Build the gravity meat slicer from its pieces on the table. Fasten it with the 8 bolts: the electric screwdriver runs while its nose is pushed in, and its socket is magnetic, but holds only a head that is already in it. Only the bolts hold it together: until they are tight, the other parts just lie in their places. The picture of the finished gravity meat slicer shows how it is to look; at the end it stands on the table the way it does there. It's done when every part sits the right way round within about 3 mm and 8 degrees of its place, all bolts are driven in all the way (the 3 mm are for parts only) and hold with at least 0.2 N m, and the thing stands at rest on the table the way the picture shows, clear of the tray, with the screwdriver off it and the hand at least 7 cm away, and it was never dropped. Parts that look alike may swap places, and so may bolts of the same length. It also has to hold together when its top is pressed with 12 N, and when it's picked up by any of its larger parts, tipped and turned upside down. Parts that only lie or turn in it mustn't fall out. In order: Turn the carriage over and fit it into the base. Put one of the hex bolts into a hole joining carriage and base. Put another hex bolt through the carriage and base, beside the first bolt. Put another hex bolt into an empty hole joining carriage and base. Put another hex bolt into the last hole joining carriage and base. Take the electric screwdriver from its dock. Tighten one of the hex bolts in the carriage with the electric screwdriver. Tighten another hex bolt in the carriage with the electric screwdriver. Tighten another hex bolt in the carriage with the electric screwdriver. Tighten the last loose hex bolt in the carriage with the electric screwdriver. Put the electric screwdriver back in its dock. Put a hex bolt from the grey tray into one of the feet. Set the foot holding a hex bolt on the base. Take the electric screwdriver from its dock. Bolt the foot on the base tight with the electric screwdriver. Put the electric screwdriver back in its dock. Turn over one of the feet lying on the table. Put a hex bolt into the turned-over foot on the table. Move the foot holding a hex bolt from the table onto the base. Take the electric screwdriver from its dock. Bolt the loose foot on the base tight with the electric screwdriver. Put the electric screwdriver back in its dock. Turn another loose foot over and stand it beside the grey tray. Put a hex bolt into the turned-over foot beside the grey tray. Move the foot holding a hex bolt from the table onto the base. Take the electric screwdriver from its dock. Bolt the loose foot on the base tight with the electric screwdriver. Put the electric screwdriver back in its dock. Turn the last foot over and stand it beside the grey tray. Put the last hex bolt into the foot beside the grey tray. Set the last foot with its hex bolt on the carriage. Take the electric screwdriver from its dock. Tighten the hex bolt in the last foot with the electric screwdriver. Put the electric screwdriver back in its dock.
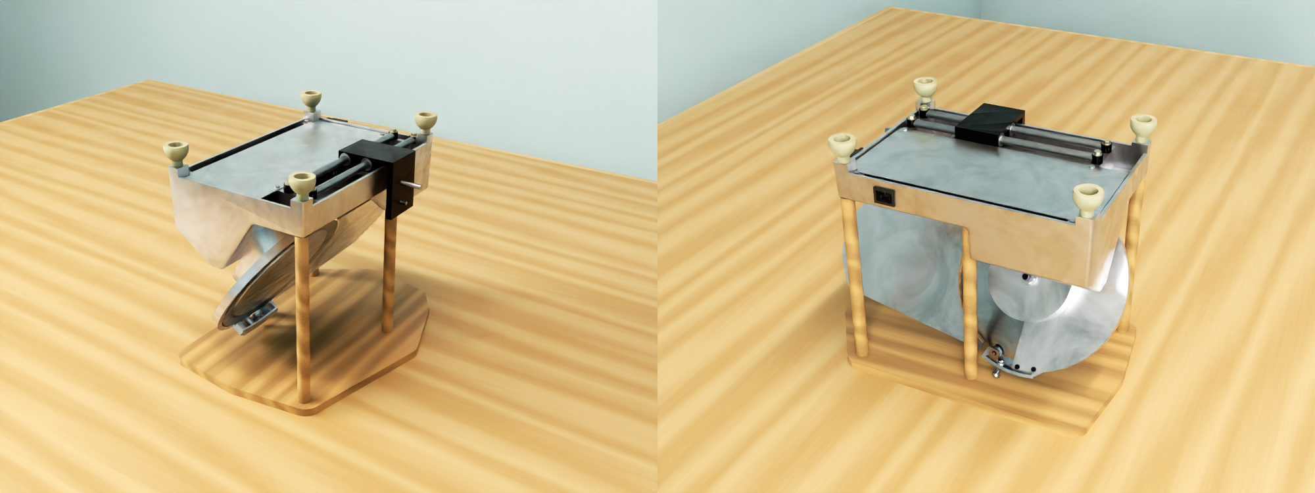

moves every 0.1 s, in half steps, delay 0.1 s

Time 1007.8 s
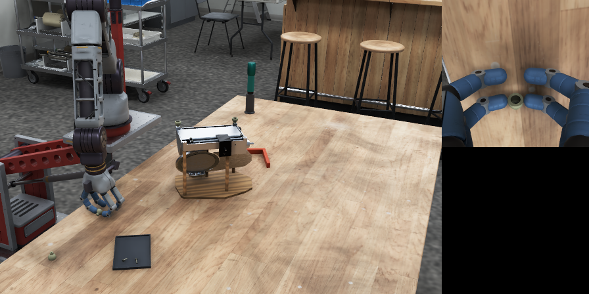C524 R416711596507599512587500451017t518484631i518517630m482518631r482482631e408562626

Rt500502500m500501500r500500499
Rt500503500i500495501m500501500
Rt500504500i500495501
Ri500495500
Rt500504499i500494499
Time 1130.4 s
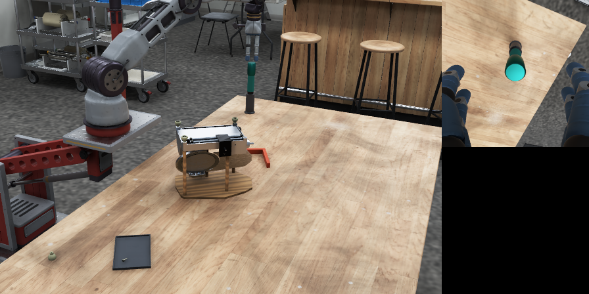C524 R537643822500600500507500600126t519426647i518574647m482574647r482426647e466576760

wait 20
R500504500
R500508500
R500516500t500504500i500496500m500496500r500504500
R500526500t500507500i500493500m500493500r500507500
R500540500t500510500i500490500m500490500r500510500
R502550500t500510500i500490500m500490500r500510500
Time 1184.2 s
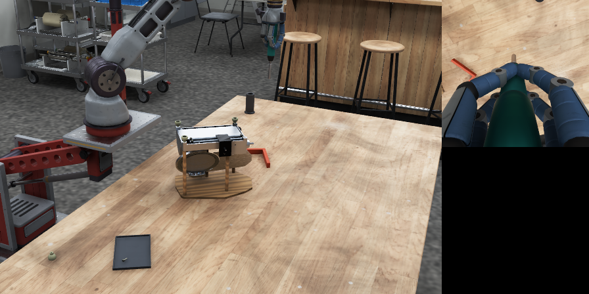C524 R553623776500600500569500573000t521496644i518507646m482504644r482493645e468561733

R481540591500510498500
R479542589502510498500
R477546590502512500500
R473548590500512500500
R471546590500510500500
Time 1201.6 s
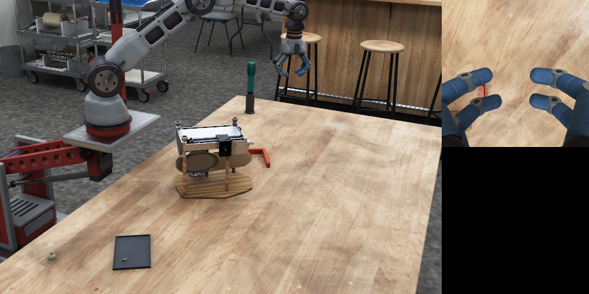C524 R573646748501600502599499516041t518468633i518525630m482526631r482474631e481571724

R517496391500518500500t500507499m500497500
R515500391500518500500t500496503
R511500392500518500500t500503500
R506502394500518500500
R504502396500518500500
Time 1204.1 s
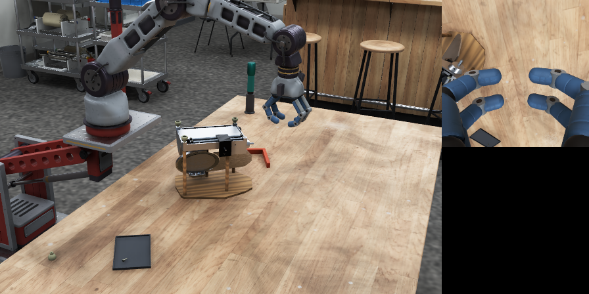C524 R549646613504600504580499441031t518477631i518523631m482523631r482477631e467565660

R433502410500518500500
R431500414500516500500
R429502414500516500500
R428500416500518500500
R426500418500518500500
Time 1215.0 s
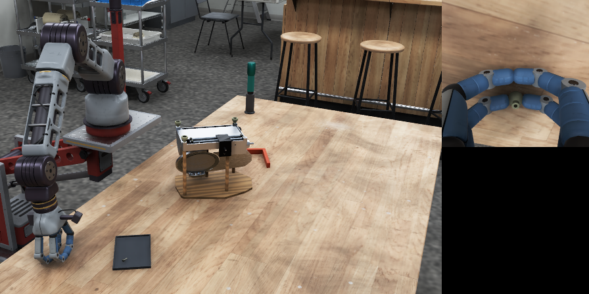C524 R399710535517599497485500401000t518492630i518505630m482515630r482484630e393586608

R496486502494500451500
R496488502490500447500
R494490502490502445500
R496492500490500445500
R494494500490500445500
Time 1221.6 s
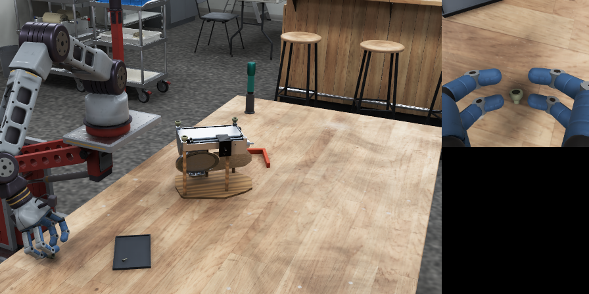C524 R398704535539592494484500401030t518477631i518523630m482523630r482477630e387584610

R502504498507500541500
R502504498504500528500
hold
hold
hold
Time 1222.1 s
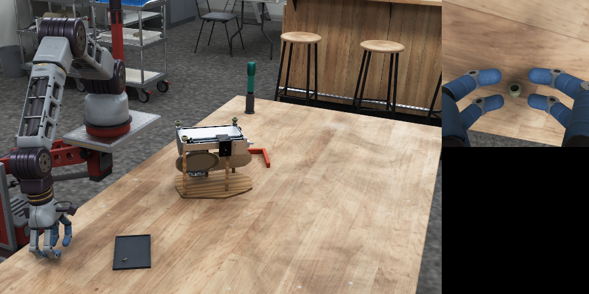C524 R398705535514599497485499401030t518477631i518523630m482523630r482477630e394583610

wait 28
Rt500502500i500499500m500498500r500501500
R502504500502498500500t500502499i500498499m500497499r500502499
R504508500502496500500t500503499i500496499m500496499r500504499
R506516500500492502500i500496499m500496499r500504499
R506518500500492502500t500502499m500497499
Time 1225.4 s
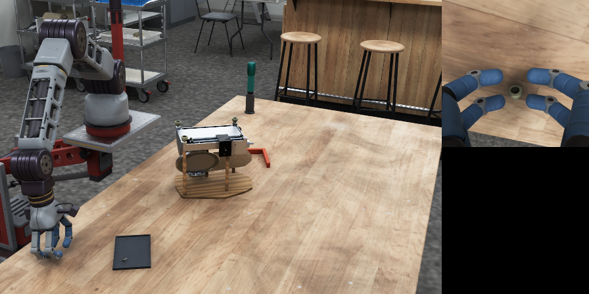C524 R398707535514599498486500401025t518479630i518520630m482520630r482479630e394584609

R506518500500494500500t500499501i500501501m500501501r500499501
R502514500500496500500
R500512500500498500500
R500508500
R500504500m500501500
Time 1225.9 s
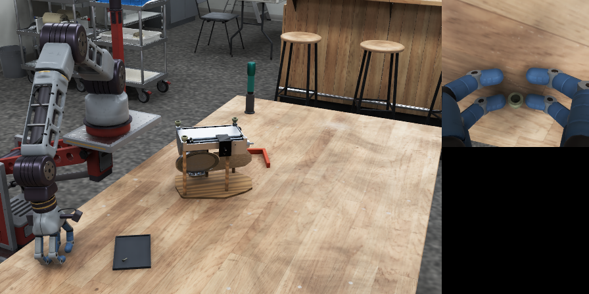C524 R399711535513599499491500400025t518479631i518520630m482520630r482479630e395586608

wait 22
Rt500502500i500499500m500499500r500501500
Rt500505500i500496500m500496500r500504500
Rt500505500i500495500m500495500r500505500
Rt500504500i500495500m500495500r500505500
Rt500503500i500495500m500495500r500505500
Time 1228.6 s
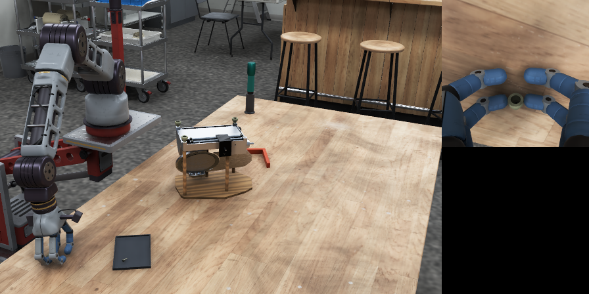C524 R399711535513599499491500400017t518483631i518517630m482518631r482483630e395587607

Ri500495500m500501500r500499500
Rt500503500i500495500m500501500r500499500
Rt500503500i500495500
Rt500504500i500495500
Rt500504500i500495500
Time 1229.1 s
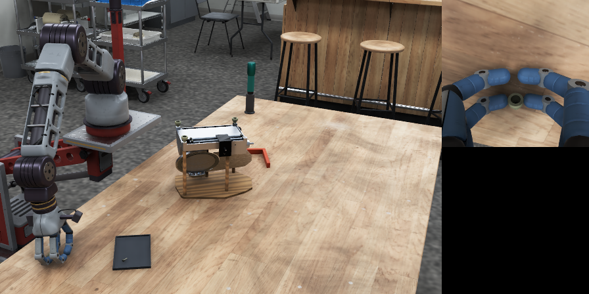C524 R399711535513599499491500400005t518488631i518509630m482518631r482482631e395587608

Rt500504500i500495500
Rt500503500i500496500
Rt500503500
Rt500503500
Rt500504500
Rt500500499i500497499m500497499r500503499
Rt500501498i500495497m500495498r500505498
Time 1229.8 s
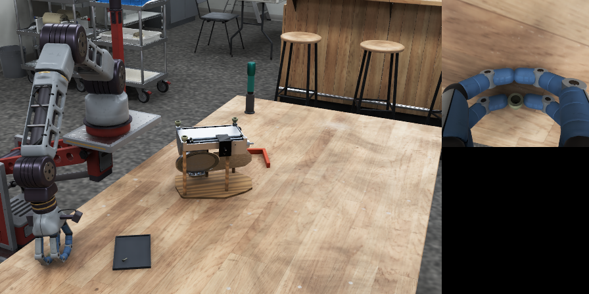C524 R399711535513599499491500400000t518493632i518506631m482518631r482482631e395587607

hold
Rt500503498i500494497m500495498r500505498
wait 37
R500498500
R500492500
R500484500
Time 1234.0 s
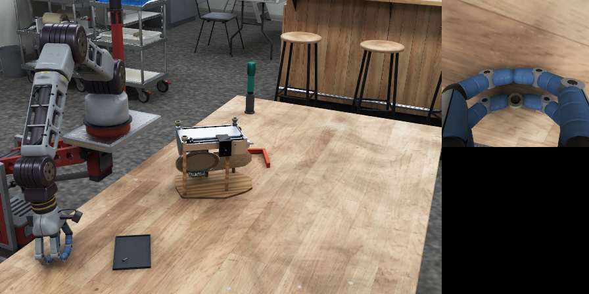C524 R399711535513599499491500400000t518492631i518504631m482516631r482484631e395586608

R500474500
R500472500
R500476500
R500486500
hold
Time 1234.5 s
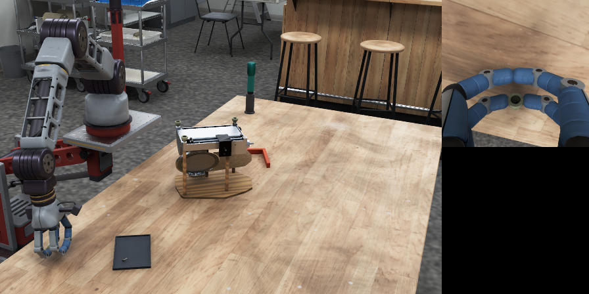C524 R399705535513599499491500400000t518492631i518504631m482516631r482484631e395583609

hold
hold
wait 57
R504500504500498496500
R511500511499496492500
R522500524499494484500
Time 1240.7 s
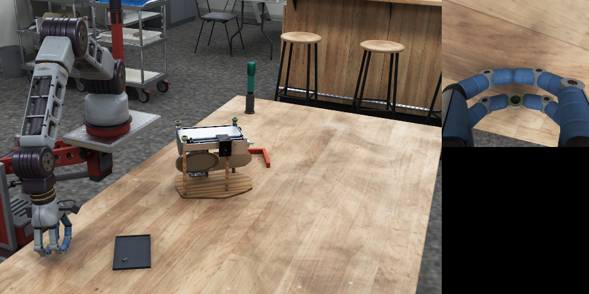C524 R399705536515599499491500400000t518492631i518504631m482516631r482484631e394582610

R534498533500490476500
R547496544499486466500
R558496553499484458500
R564494559502482452500
R566492559502480448500
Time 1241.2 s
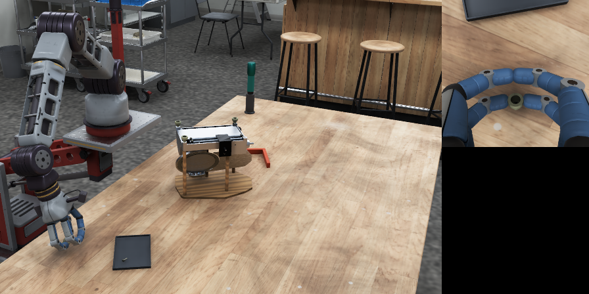C524 R411704546540591501502500400000t518492631i518504631m482516631r482484631e391579612

R567494561504480448500
R569498564506480448500
R571500566508480448500
R571498564508480448500
R571500562512480451500
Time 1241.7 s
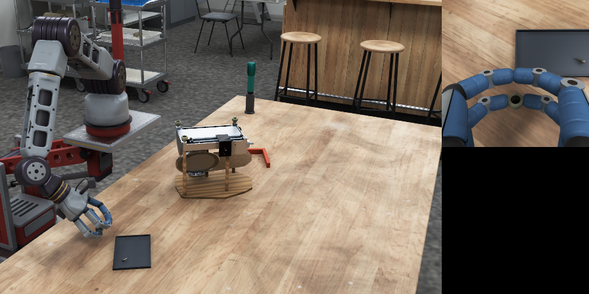C524 R429702563574566515519500402000t518492631i518504631m482516630r482484630e389585609

R568502560512480451500
R560502553511484457500
R551500546511486465500
R538498533508490475500
R525500520505492482500
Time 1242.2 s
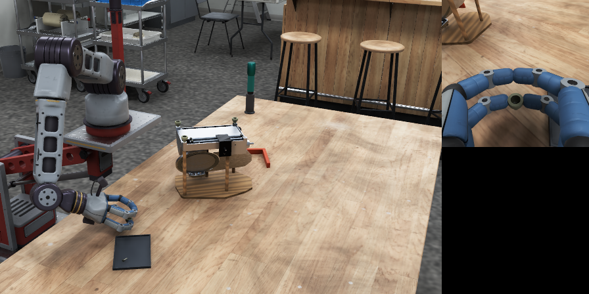C524 R445701577589534531534500406000t518492631i518504631m482516630r482484630e393597603

R511498511
R506500504502498496500
hold
hold
hold
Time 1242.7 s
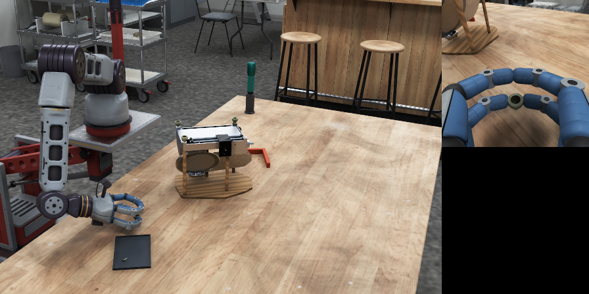C524 R447700579590528534536500407000t518492631i518504631m482516630r482484630e394599602

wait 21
R500504500
R500508500
R500510500
R500510500
R500510500
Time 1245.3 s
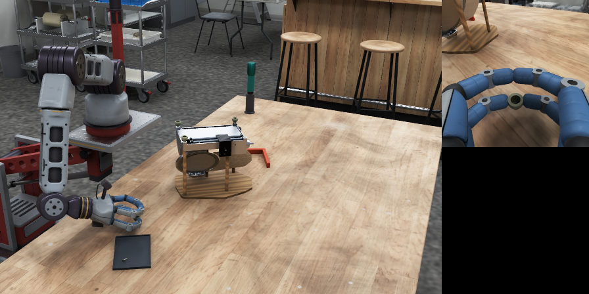C524 R447702579590528534536500407000t518492631i518504631m482516630r482484630e394601601

R500510500
R500508500
R500508500
hold
R500504500
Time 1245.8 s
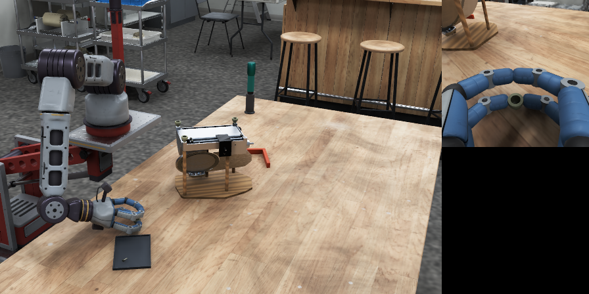C524 R447704579590528534536500407000t518492631i518504631m482516630r482484630e394603601

R500504500
hold
R500500500
hold
hold
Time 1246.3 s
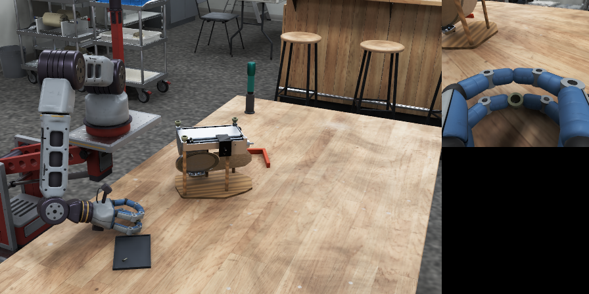C524 R447704579590528534536500407000t518492631i518504631m482516630r482484630e394603601

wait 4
Rt500501499i500498498m500497499r500503499
Rt500494499i500507499m500501499r500499499
Rt500488501i500515500m500505500r500495500
Rt500487500i500517500m500506500r500494500
hold
hold
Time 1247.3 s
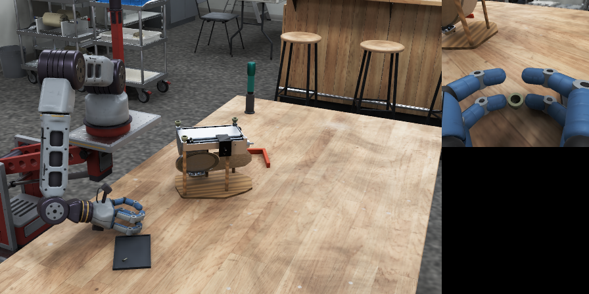C524 R447704579590528534536500407024t518479631i518519630m482521631r482479630e394603601

hold
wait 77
R500498500
R500496500
R500490500
R500484500
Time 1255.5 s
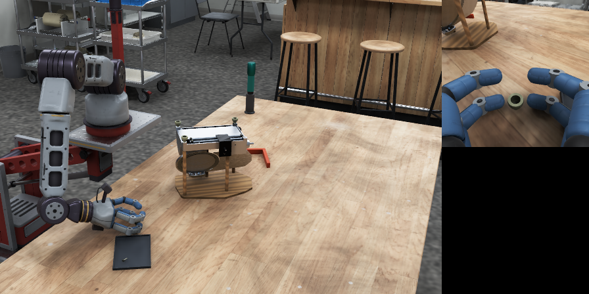C524 R447704579590528534536500407028t518478631i518522630m482522631r482478631e394602601

R500476500
R500472498
R498470496506500504500t500503500i500497500m500497500r500503500
R499474492511500511500t500503499i500497499m500497499r500503499
R499480486519500520500t500504498i500496498m500496498r500504498
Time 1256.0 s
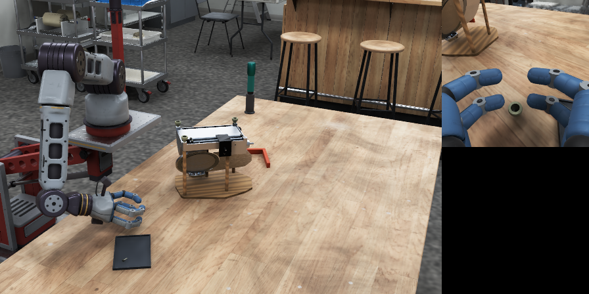C524 R447698578589529535536503407026t518479631i518521630m482521631r482479631e394596603

R498486480526502530500t500503499i500497499m500496499r500504499
R496492474533504539500m500497499r500503499
R496498470539506543500i500498500
R497502466538508547500t500499501i500501501m500502501r500498501
R497502466536512551500
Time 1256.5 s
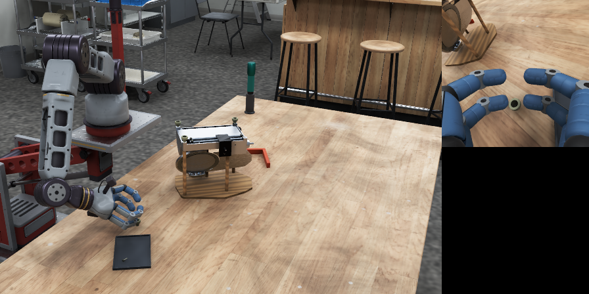C524 R446696573580543541529533410019t518483629i518517629m482517629r482483629e397593604

R497502468532514551500
R499502468530518551500i500501501m500501501r500499501
R497504468528520552500
R497502468524522552500
R497504466520526552500
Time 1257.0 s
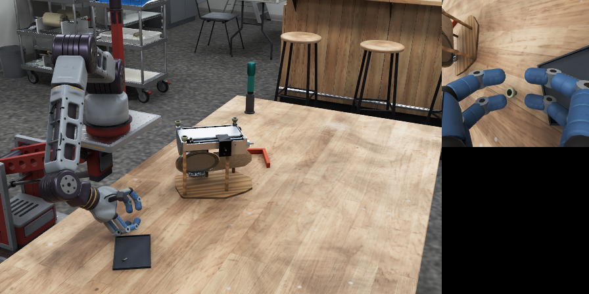C524 R445697565563562547496563422021t518482630i518519630m482519630r482481630e403593604

R497504466516528551500
R499504466514532551500
R497504466510534551500
R497502466506538551500
R499504466504540550500
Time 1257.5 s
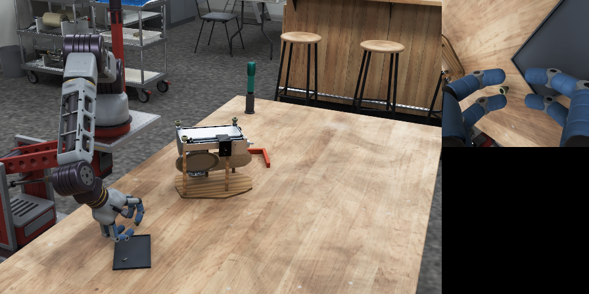C524 R443699555540581542445558441021t518482630i518519631m482519631r482481631e411592605

R499504466500544548500
R499504466496544546500
R495502463491546543500
R497504464487548541500
R495504463485550537500
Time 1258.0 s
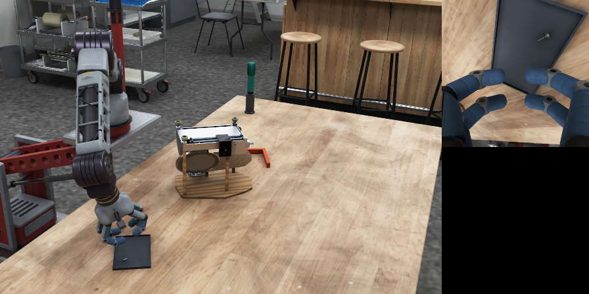C524 R442700546518594529409527469021t518481630i518519631m482519631r482481631e417590607

R495504463481552533500
R493506463478552528500
R495504467476552524500
R497506468474552520500
R497504468473552516500
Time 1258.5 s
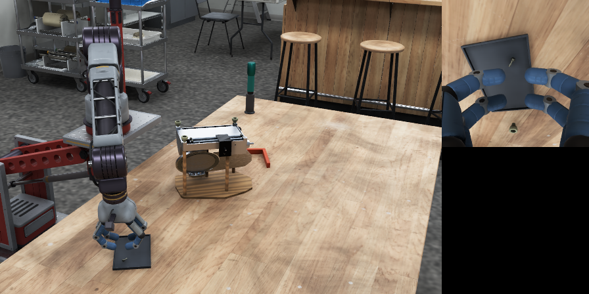C524 R440701537503600509400503507021t518481630i518519631m482519631r482481631e421588609

R496504470473546512500
R498504476475538508500
R499504482482528505500
R499502488488520503500
R498500494492512501500
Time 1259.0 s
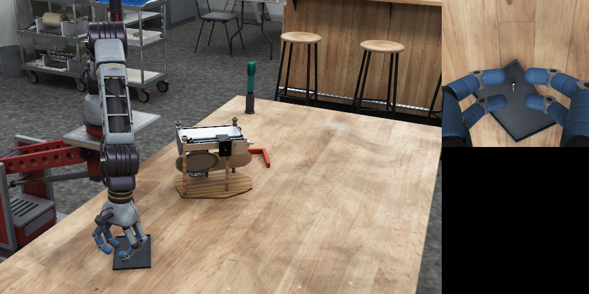C524 R439702529493599488410499544021t518481630i518519631m482519631r482481631e424585611

R500500498
hold
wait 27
Rt500502500i500499500m500499500r500501500
R500504500t500505500i500495500m500495500r500505500
R500508500
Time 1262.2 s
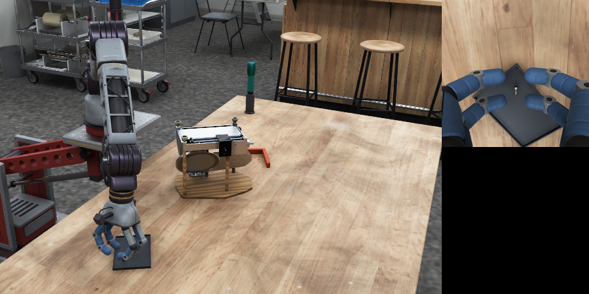C524 R439702529493599486412500547020t518482630i518518631m482519631r482481631e424585611

R498516500t500504500i500495500m500495500r500505500
R498522500t500499500i500498499m500498499r500502499
R498526500t500501499i500496498m500496498r500504498
R500524498t500501499i500496498m500496498r500504498
R500518498t500502499
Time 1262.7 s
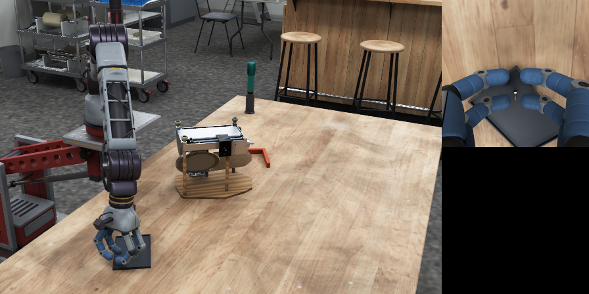C524 R439707528493599486412500547010t518486630i518512629m482513629r482487629e424588610

R500512500t500502499
R500508500t500502500i500498500m500498500r500502500
R500506500t500500502i500502502m500502502r500498502
R500504500t500499502
Rt500499501
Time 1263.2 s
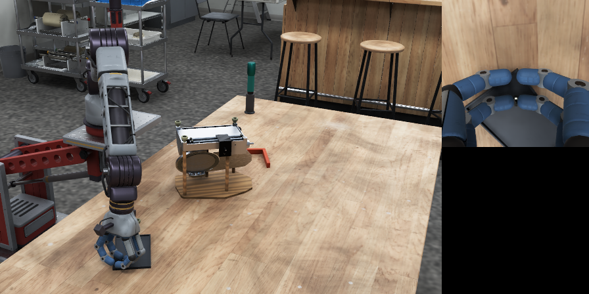C524 R439710528493599486412500547005t518489630i518510629m482510629r482490629e425589609

hold
Ri500501500
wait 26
Rt500502500i500499500m500499500r500501500
Rt500505500i500495500m500495500r500505500
Rt500505500
Rt500504500i500495500m500495500r500505500
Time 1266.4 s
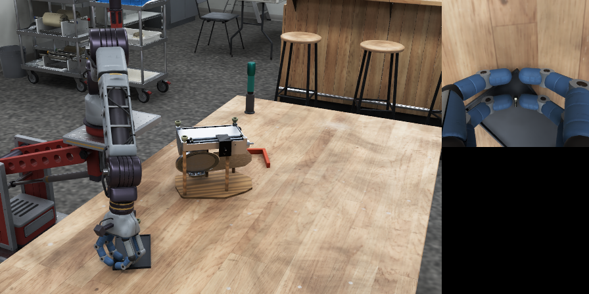C524 R439710528493599486412500547006t518489631i518511631m482511631r482489631e425589609

Rt500504500i500495500m500498500r500502500
Rt500499500i500499500m500498499r500502499
Rt500501498i500496497m500495497r500505497
Rt500503496i500493494m500491494r500509494
Rt500506496i500491494m500489493r500511493
Rt500505497
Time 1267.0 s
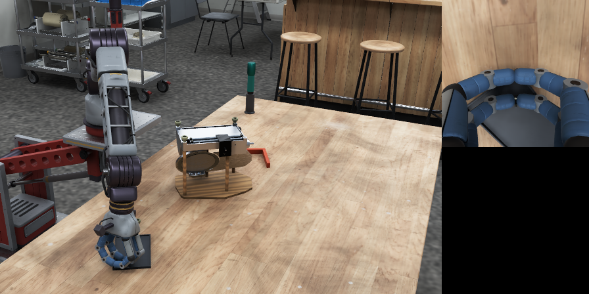C524 R439710528493599486412500547000t518494629i518505629m482509631r482491631e425589609

Ri500493496
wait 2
R500498500
R498492500
R498484500
R500476500
R500474500
R500476500
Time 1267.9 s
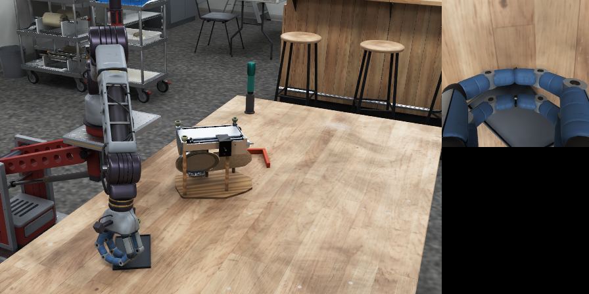C524 R438707528493599486412500547000t518494629i518505629m482509631r482491631e424588610

R500486500
hold
hold
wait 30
R500498500502500500500
R500498502504496500500
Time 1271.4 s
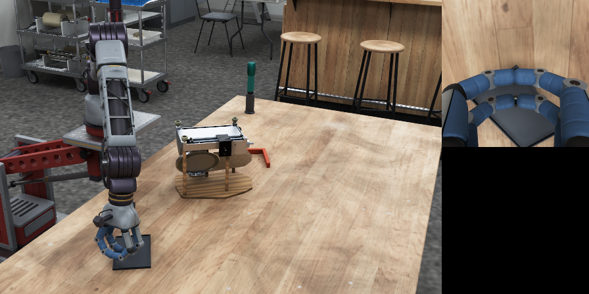C524 R438704528493599486412500547000t518494629i518505629m482509631r482491631e424586611

R500498506508490499500
R501498510512484497500
R501496514516478495500
R503496516521474494500
R502496520521472492500
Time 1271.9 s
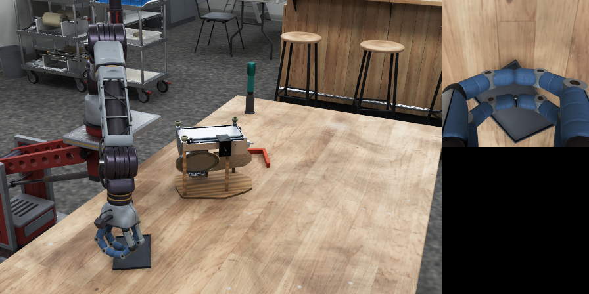C524 R439703530495600493407498538000t518494629i518505629m482509631r482491631e423587610

R504496520521470490500
R502494520521468488500
R500496520521468486500
R500496522519468483500
R500496522518470479500
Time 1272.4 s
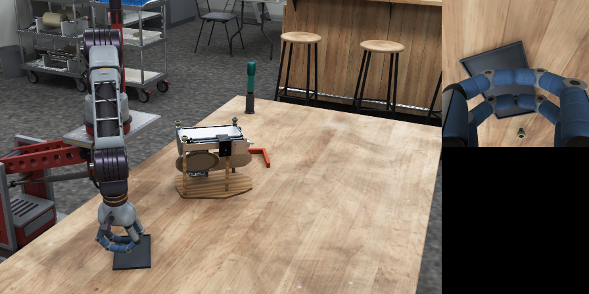C524 R439702537504599513400503509000t518494629i518505629m482509631r482491631e420591607

R502496520516470477500
R502496520516470477500
R502496520514470475500
R502496520512472473500
R500496522510472473500
